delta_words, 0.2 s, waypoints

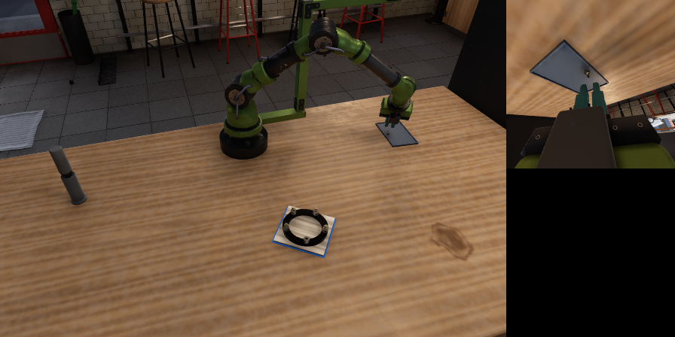R 472 727 1092, 14 87 48, -96 -1 29, 11. Camera 782, -1 65 76, 100 2 0

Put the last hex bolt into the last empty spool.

R right 5 down 14 away 3 tipaway 0
